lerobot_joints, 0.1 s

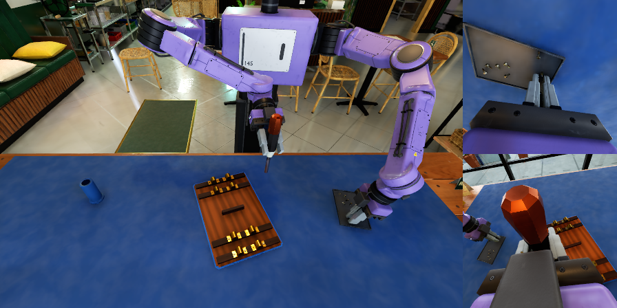R joints 106 20 62 121 3 83 -94, 516 29 230, 84 23 -49, 26 -97 0, 35. L joints 97 37 37 66 -30 -56 -66, 581 318 19, 1 -19 -98, 100 5 0, 9. Torso joints 761. Base. Camera 989 -58 634, -74 -5 -68, -9 100 2
{"right_j1.pos": 106.2, "right_j2.pos": 19.9, "right_j3.pos": 62.2, "right_j4.pos": 120.6, "right_j5.pos": 2.8, "right_j6.pos": 83.1, "right_j7.pos": -94.0, "right_grip.pos": 37, "left_j1.pos": 97.4, "left_j2.pos": 36.8, "left_j3.pos": 37.5, "left_j4.pos": 66.2, "left_j5.pos": -30.2, "left_j6.pos": -55.9, "left_j7.pos": -66.1, "left_grip.pos": 10, "t1.pos": 761.1, "forward.pos": 0.0, "left.pos": 0.0, "turn_left.pos": 0.0}

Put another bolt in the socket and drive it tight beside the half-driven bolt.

{"right_j1.pos": 106.3, "right_j2.pos": 19.9, "right_j3.pos": 62.2, "right_j4.pos": 120.7, "right_j5.pos": 2.8, "right_j6.pos": 83.2, "right_j7.pos": -94.0, "right_grip.pos": 28, "left_j1.pos": 97.4, "left_j2.pos": 36.8, "left_j3.pos": 37.4, "left_j4.pos": 66.3, "left_j5.pos": -30.2, "left_j6.pos": -55.8, "left_j7.pos": -66.1, "left_grip.pos": 6, "t1.pos": 761.2, "forward.pos": 0.0, "left.pos": 0.0, "turn_left.pos": 0.0}
